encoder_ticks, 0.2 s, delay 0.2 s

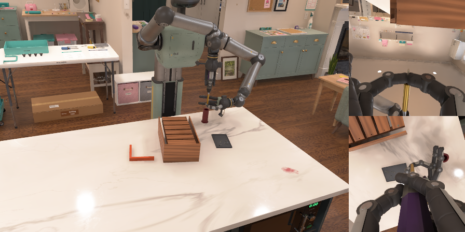R joints 125 4 -104 106 -71 28 38, 428 46 1095, 5 -2 -100, -90 43 -5, 23, tips 0 -11 144, 23 -8 141, 0 30 146, -23 -8 141. L joints 54 59 -102 106 10 43 -40, 418 48 946, 1 -100 1, 100 1 1, 0, tips 0 9 129, 23 -88 140, 0 -5 131, -23 -88 139. Torso joints 758. Base. Camera 1864 -816 1729, -81 36 -46, 38 92 5
3470,2097,867,3259,1244,2365,2483,23,0,-11,144,23,-8,141,0,30,146,-23,-8,141,2667,2716,885,3249,2157,2540,1595,0,0,9,129,23,-88,140,0,-5,131,-23,-88,139,758,0,0,2048

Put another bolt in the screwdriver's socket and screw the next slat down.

3471,2098,868,3259,1244,2366,2483,8,0,15,130,23,-9,141,0,-5,132,-23,-8,141,2656,2717,894,3250,2172,2553,1600,0,0,5,126,23,-88,140,0,-2,130,-23,-88,139,758,0,0,2048
